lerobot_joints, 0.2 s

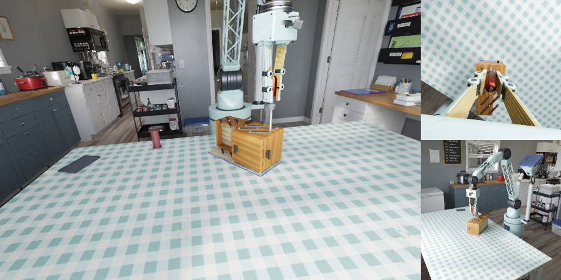R joints -2 17 112 0 51 152, 657 26 292, 0 1 -100, 50 -87 -1, 27. Torso joints 11. Base. Camera 1327 -249 430, -92 7 -39, 10 99 -6
{"j1.pos": -2.1, "j2.pos": 16.7, "j3.pos": 112.0, "j4.pos": 0.2, "j5.pos": 51.0, "j6.pos": 151.7, "grip.pos": 15, "t1.pos": 11.4, "forward.pos": 0.0, "left.pos": 0.0, "turn_left.pos": 0.0}

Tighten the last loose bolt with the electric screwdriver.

{"j1.pos": -2.1, "j2.pos": 16.9, "j3.pos": 112.2, "j4.pos": 0.2, "j5.pos": 50.6, "j6.pos": 151.7, "grip.pos": 0, "t1.pos": 11.3, "forward.pos": 0.0, "left.pos": 0.0, "turn_left.pos": 0.0}
